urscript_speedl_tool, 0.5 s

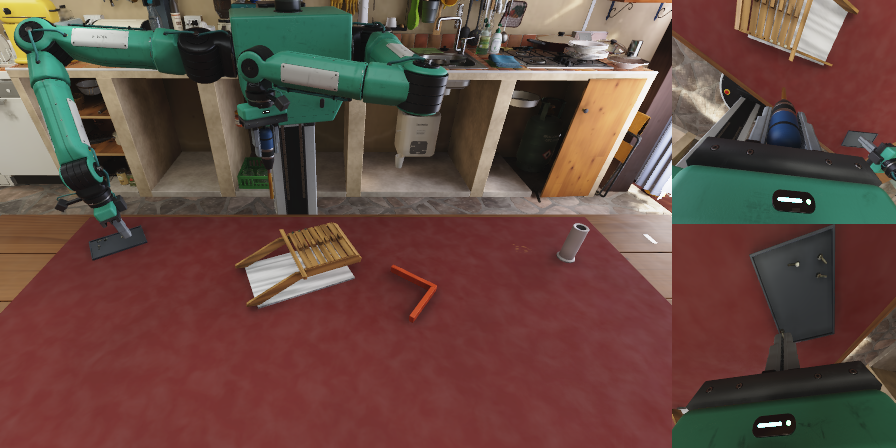R -614 650 822, 15 98 9, -48 -1 88, 2. L -177 400 860, 0 100 -1, -85 -1 -52, 36. Base. Camera 700, 0 60 80, 100 -1 0

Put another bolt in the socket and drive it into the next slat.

speedl(in_tool([-0.106, -0.059, 0.005, 0.12, -0.42, -1.11]), a=5) # right
rq_move(255) # right
speedl(in_tool([-0.019, 0.009, -0.005, 0.00, 0.00, 0.00]), a=5) # left
rq_move(255) # left
set_base([0.000, 0.000, 0.000])
